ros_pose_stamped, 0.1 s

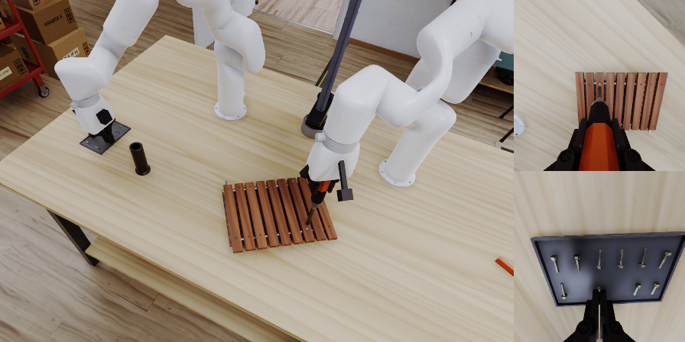R 418 -614 30, -2 17 -99, -100 7 3, 2. L 430 117 246, 0 0 -100, 58 -81 0, 30. Camera 958 134 887, -59 -21 -78, -42 90 8
right_pose: {position: {x: 0.4176, y: -0.6143, z: 0.0298}, orientation: {x: -0.677, y: 0.731, z: 0.068, w: 0.050}}
right_gripper: {position: 0.0017}
left_pose: {position: {x: 0.4302, y: 0.1172, z: 0.2464}, orientation: {x: -0.952, y: -0.307, z: -0.001, w: 0.002}}
left_gripper: {position: 0.0305}

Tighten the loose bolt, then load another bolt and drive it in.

right_pose: {position: {x: 0.4157, y: -0.6137, z: 0.0269}, orientation: {x: -0.676, y: 0.732, z: 0.070, w: 0.049}}
right_gripper: {position: 0.0000}
left_pose: {position: {x: 0.3974, y: 0.0934, z: 0.2558}, orientation: {x: -0.959, y: -0.282, z: 0.002, w: 0.003}}
left_gripper: {position: 0.0000}
